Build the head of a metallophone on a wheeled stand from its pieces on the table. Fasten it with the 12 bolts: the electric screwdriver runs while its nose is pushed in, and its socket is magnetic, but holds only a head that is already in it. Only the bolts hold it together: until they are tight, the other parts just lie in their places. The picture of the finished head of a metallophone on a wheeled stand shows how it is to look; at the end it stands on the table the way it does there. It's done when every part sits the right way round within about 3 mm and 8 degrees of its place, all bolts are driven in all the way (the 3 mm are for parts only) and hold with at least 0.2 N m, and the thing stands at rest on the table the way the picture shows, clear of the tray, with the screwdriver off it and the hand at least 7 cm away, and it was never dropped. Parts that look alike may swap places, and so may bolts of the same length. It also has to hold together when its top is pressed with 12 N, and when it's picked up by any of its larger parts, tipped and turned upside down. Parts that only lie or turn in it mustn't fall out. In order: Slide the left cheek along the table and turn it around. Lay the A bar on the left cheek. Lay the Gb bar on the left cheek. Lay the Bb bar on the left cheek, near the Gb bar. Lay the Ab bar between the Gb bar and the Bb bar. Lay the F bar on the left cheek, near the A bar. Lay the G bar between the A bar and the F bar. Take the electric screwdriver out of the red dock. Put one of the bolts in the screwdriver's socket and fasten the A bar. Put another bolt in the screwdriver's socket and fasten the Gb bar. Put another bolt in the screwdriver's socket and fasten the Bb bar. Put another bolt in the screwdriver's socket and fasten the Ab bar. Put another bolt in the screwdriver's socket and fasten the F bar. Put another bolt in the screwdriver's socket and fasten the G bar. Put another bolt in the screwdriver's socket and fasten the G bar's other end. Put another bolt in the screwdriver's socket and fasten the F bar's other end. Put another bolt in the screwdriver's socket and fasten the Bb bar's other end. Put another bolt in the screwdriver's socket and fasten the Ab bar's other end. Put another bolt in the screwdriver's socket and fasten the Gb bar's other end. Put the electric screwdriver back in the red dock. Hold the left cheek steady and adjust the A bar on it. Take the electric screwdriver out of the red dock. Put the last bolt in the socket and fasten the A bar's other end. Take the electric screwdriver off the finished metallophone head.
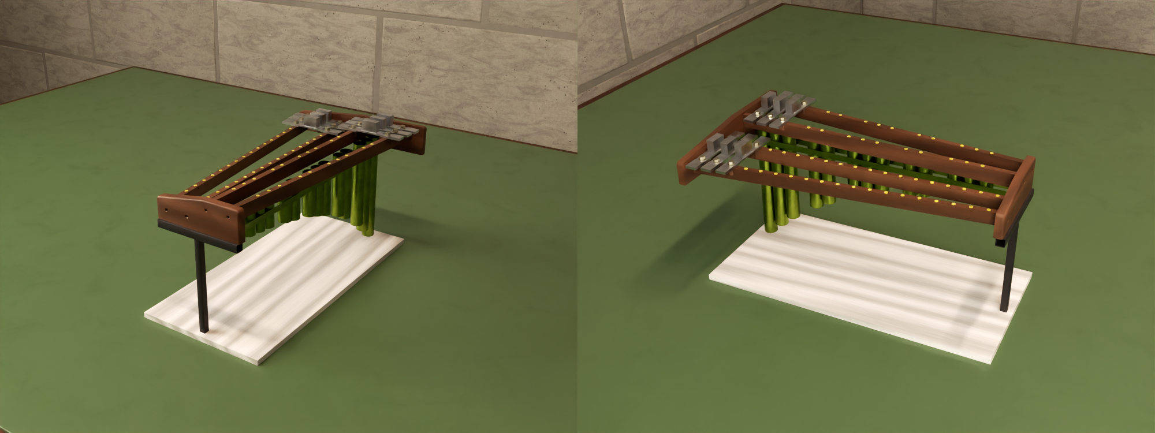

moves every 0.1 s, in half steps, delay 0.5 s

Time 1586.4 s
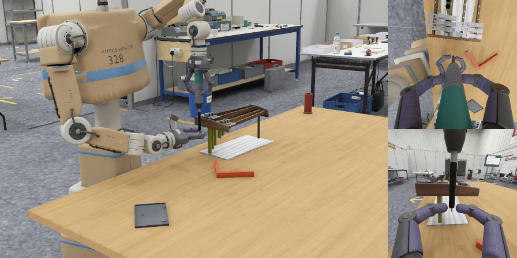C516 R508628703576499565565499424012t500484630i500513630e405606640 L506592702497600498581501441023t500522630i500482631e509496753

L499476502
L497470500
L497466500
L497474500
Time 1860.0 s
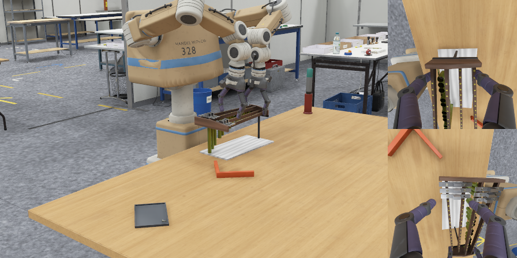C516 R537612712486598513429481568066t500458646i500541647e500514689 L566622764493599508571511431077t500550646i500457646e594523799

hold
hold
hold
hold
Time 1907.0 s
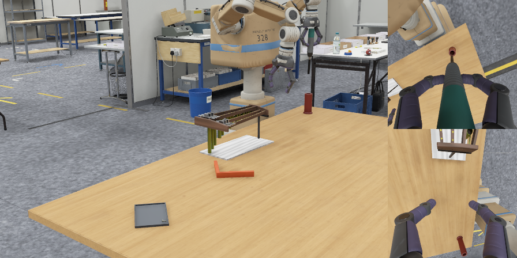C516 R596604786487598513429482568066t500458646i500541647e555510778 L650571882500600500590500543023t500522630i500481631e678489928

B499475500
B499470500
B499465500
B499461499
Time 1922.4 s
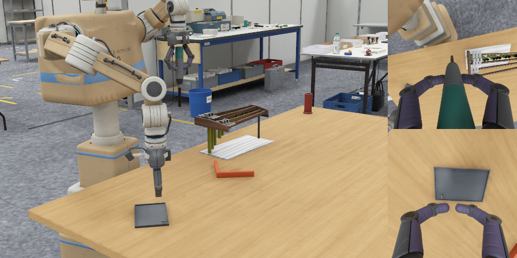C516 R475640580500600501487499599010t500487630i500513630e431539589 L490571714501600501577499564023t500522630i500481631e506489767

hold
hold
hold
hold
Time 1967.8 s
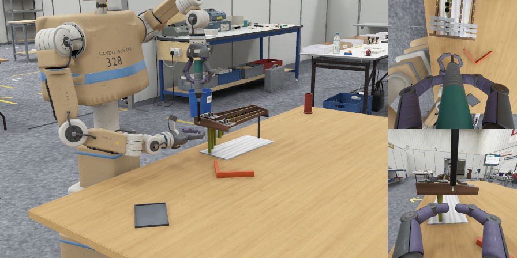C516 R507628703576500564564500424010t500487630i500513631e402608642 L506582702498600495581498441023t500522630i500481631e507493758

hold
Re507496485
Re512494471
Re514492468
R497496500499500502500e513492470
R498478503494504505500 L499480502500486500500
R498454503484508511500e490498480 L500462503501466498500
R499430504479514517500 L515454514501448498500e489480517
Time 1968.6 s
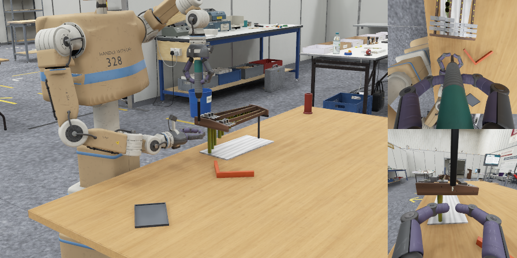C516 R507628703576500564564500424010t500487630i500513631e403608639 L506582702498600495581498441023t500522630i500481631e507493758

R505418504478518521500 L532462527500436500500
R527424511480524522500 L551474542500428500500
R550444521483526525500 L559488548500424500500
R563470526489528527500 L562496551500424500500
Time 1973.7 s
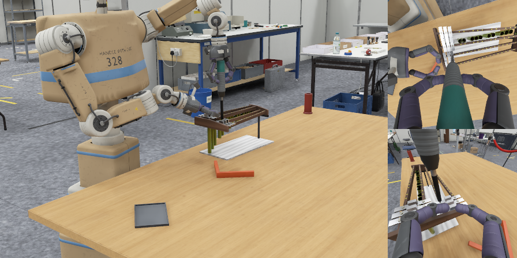C516 R524613708584542533536500407010t500486630i500513631e419604652 L529586719504600495579499561023t500522630i500481631e515500774

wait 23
L496498499
L496500499
L497500500
L497500500
hold
hold
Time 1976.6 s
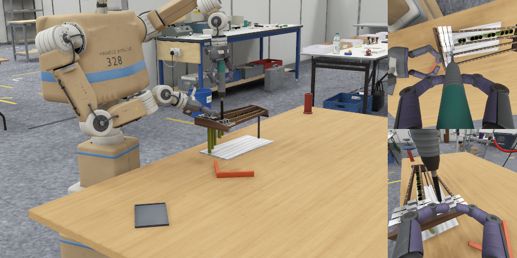C516 R524613708584542533536500407010t500486630i500513631e419604652 L529586719504600495579499561023t500522630i500481631e515500774

hold
hold
hold
hold
hold
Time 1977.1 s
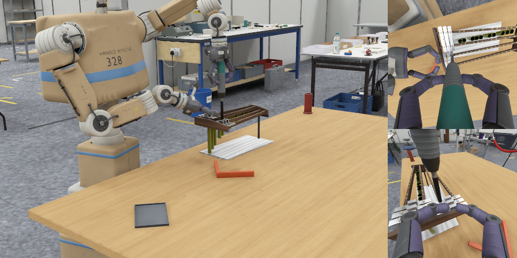C516 R524613708584542533536500407010t500486630i500513631e419604652 L529587720504600495579499561023t500522630i500481631e515501774

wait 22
L497496500
L497492500
L497490500
hold
L496496499
L497500500
L497500500
hold
hold
hold
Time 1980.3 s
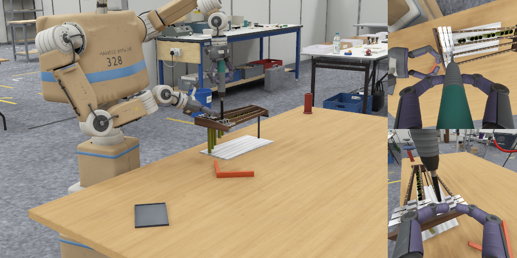C516 R524613708584542533536500407010t500486630i500513631e419604652 L529586720504600495579499561023t500522630i500481631e515500774

L496496499501498498500
hold
hold
hold
hold
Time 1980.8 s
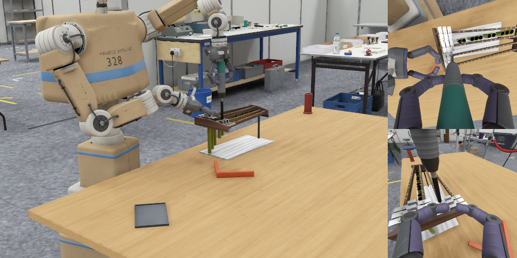C516 R524613708584542533536500407010t500486630i500513631e419604652 L529587720504600495579500562023t500522630i500481631e515501774

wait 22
L498500499
L498506499
L497510500
L497510500
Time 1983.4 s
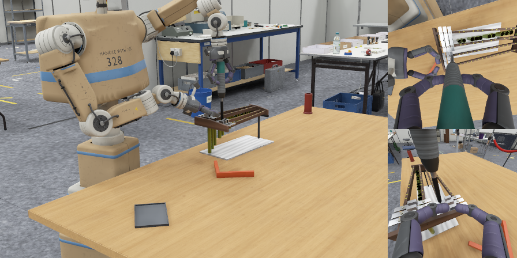C516 R524613708584542533536500407010t500486630i500513631e419604652 L529587720505600495578499562023t500522630i500481631e515501774

L497512500
L497512500
L497514500
Li500521488
L499516502i500521489
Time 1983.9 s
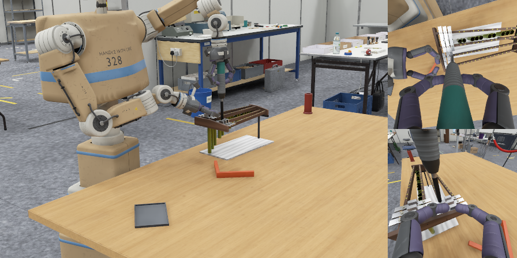C516 R524613708585542533536500407010t500486630i500513631e419604652 L529588720505600495578499562023t500522630i500481630e515501774

hold
hold
L499516502
hold
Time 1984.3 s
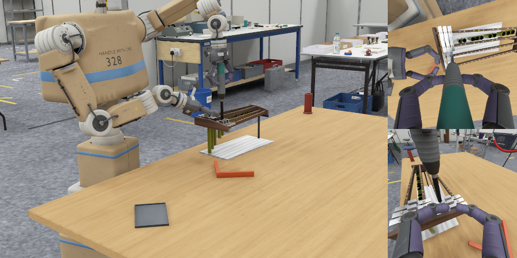C516 R524613708585542533536500407010t500486630i500513631e419604653 L529588719505600495578499562024t500522629i500481630e516502774

L498518503
hold
hold
L499516502
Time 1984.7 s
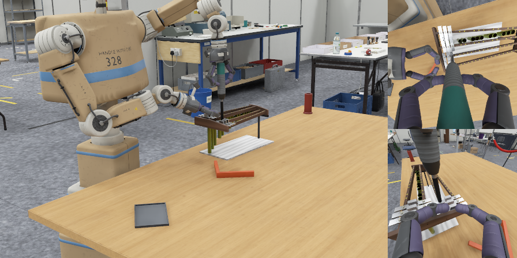C516 R524613708585542533536500407010t500486630i500513631e419604653 L529588719505600495578499562024t500522629i500481630e516502774

hold
hold
L496516502
L496518502
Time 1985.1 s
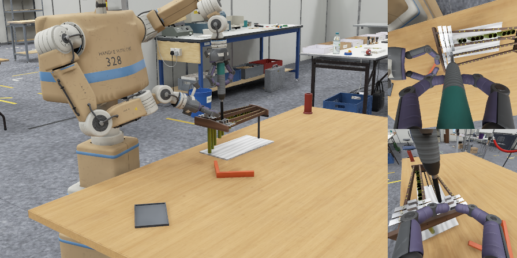C516 R524613708585542533536500407010t500486630i500513631e419604653 L529588719505600495578499562024t500522629i500481630e516502774

hold
hold
hold
hold
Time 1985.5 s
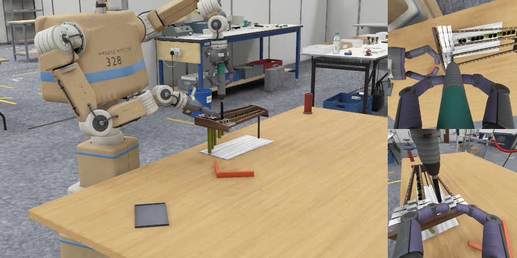C516 R524613708585542533536500407010t500486630i500513631e419604653 L529589719505600496578499562024t500522629i500481630e516502773

hold
hold
hold
L498518503
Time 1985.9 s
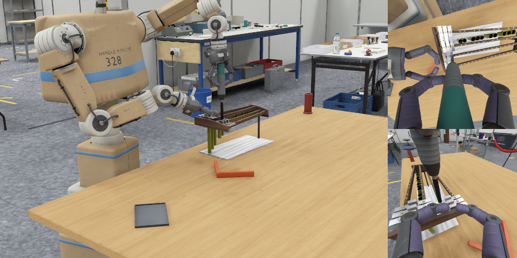C516 R524613708585542533536500407010t500486630i500513631e419604653 L529589719505600496578499562024t500522629i500481630e516502773

hold
hold
hold
hold
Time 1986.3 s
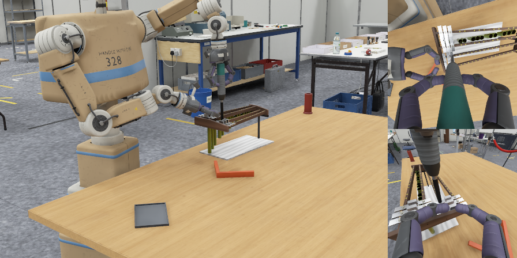C516 R524613708585542533536500407010t500486630i500513631e419604653 L529589719505600496578499562024t500522629i500481630e516502773

hold
L499518502
hold
hold
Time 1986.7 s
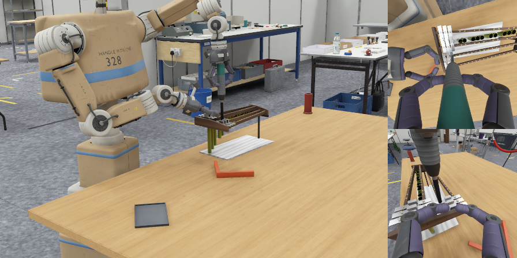C516 R524613708585542533536500407010t500486630i500513631e419604653 L529589719505600495578499563024t500522629i500481630e516502774

hold
hold
hold
hold
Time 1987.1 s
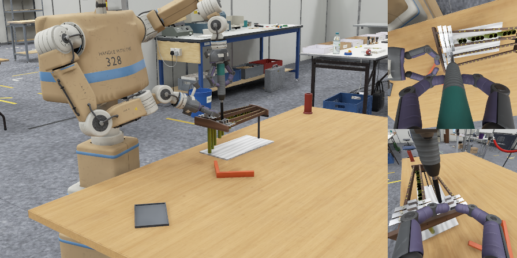C516 R524613708585542533536500407010t500486630i500513631e419604653 L529589719505600496578499562024t500522629i500481630e516502773

hold
hold
Le541600506
hold
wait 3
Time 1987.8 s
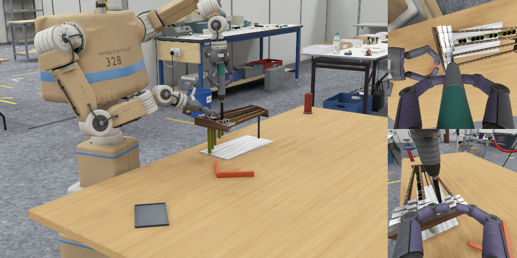C516 R524613708585542533536500407010t500486630i500513631e419604653 L529589719505600496578499562024t500522629i500481630e516502773

hold
hold
hold
hold
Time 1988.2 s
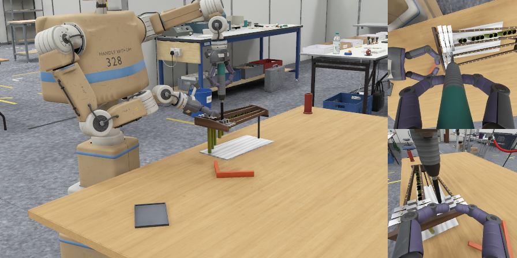C516 R524613708585542533536500407010t500486630i500513631e419604653 L529589719505600495578499562024t500522629i500482630e521514774

Lt500489495i500517491
Lt500496498i500507497
Lt500501500i500500501
Lt500503500i500497500
Lt500505500i500495500
Li500496500
Lt500502500
Lt500500501i500497501
hold
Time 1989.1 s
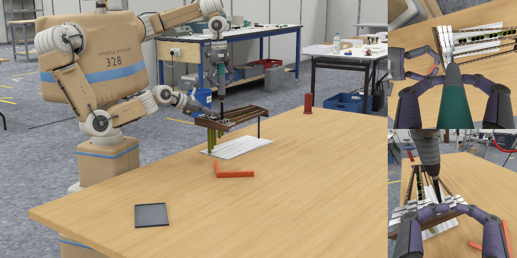C516 R524613708585542533536500407010t500486630i500513631e419604653 L529589719505600495578499562027t500524629i500480630e521514774

hold
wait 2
L496518502
L495518506
L494518508e502504507
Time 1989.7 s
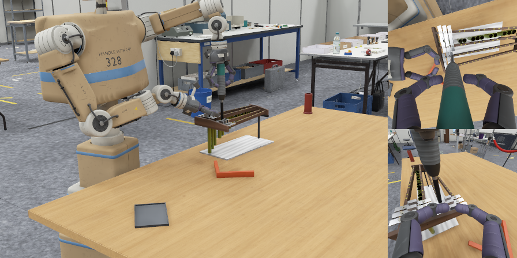C516 R524613708585542533536500407010t500486630i500513631e419604653 L529589719505600495578499562035t500527630i500475631e521514774

L494518508
Lt500494500i500505500
hold
Li500505500
Lt500502500i500505500
Li500505500
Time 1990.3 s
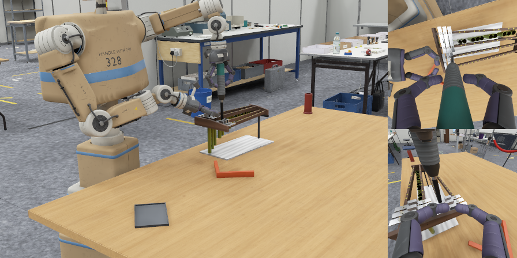C516 R524613708585542533536500407010t500486630i500513631e419604653 L529589720505600495578499562035t500527630i500475631e520513775

Lt500497498i500507497
Lt500491495i500514492
Lt500486493i500520487
Li500519488
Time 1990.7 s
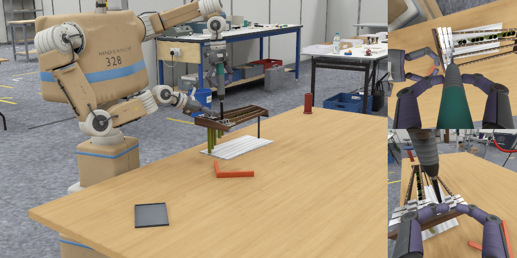C516 R524613708585542533536500407010t500486630i500513631e419604653 L529589720505600495578499562027t500523630i500479631e520513775

Lt500486494i500521488
hold
hold
hold
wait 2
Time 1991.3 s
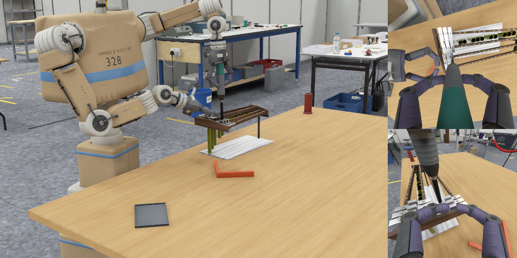C516 R524613708585542533536500407010t500486630i500513631e419604653 L529589720505600495578499562024t500522630i500481630e520513775

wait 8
L499510502506502505500
L500498500510502510500e494488472
L500496497508500509500t500487493
L500498497e493486482
L504500505498500506500
L509498515491500511500e499494524
L517502523487500517500e499496540
L522504527482500519500e502500547
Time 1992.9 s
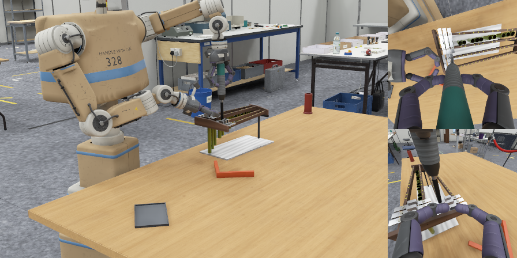C516 R524613708584543532536500407010t500486630i500513631e419604653 L530588720501600499579500562024t500522630i500481631e519511772

L524504528480500522500e502508547
L524506528480500522500
L520508526482500519500
L517510521485500516500
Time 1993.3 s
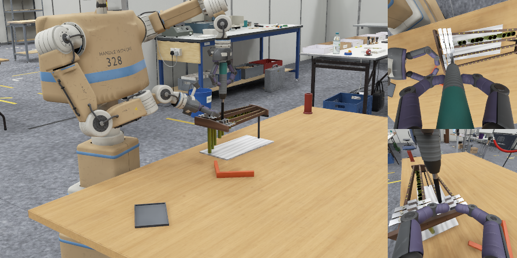C516 R524613708584542533536500407010t500486630i500513631e419604653 L531588721496600495579506562024t500522630i500481631e519509777

L509504515491500511500
L502496507
L498486503
L499476504
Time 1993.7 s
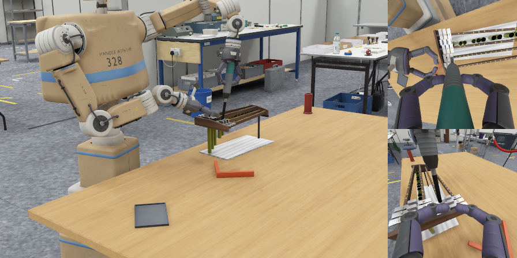C516 R524613708584543533536500407010t500486630i500513631e419604652 L537589727480596479576529559024t500522630i500481631e519512787

L501468506
L504462505
L502470504
hold
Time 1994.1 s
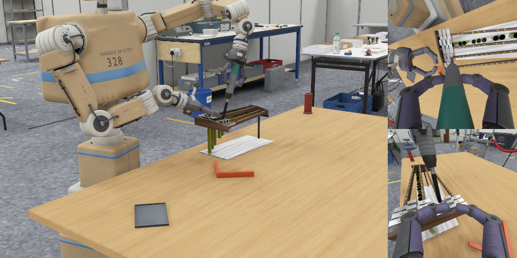C516 R524613708584542533536500407010t500486630i500513631e419604652 L539589729475593474574535557023t500522630i500481631e520513789

hold
hold
hold
hold
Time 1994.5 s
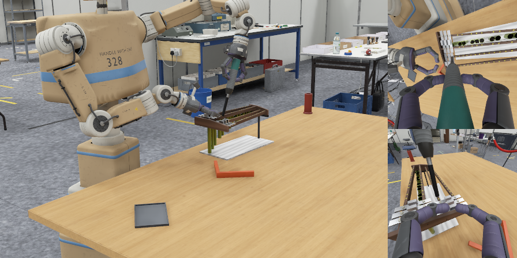C516 R524613708584542533536500407010t500486630i500513631e419604652 L540584730475594475574535557023t500522630i500481631e518510788

hold
hold
hold
hold
hold
hold
hold
hold
hold
hold
hold
hold
hold
hold
hold
hold
hold
hold
hold
hold
Li500522486
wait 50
L497484498502502497500
L495462494509506489500e488464476
L491450473515510481500e479442448
L486460436521512476500
L485480412522512474500
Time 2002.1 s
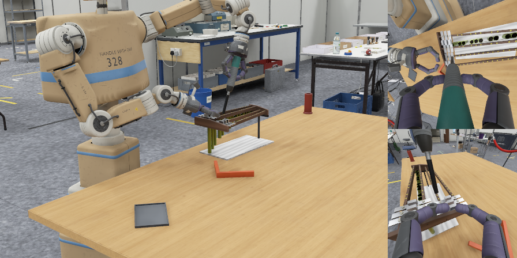C516 R524613708584542533536500407010t500486630i500513631e419604652 L540583730475594475574535557023t500522630i500481631e518509788

L485504415522512474500
L488522437519510479500
L492536471511506486500
L496538495506502492500t500487493
